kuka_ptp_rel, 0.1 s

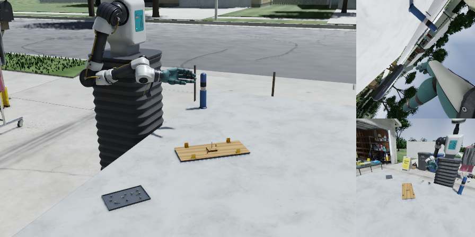R joints -21 12 134 58 -40 -136, 425 -154 253, 100 0 -7, -1 99 -12, 96, tips 15 -12 123, 21 106 124, 4 106 125, -13 107 121, -27 102 104. Torso joints 430. Base. Camera 1094 -1674 692, -40 84 -35, 90 43 -1

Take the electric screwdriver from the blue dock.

PTP_REL {A1 -0.02, A2 0.20, A3 -0.04, A4 0.13, A5 0.16, A6 0.05}
SET_base({forward -7.8, left 23.2, turn_left -0.04})
